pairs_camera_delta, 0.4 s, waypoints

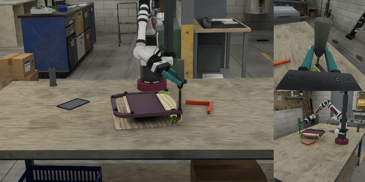R 188 -38 1591, 71 55 -43, -63 24 -74, 34. Camera 635, -3 -96 -29

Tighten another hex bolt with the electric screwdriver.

rotation rx=-0.1 ry=+0.0 rz=-0.3 grip=-34
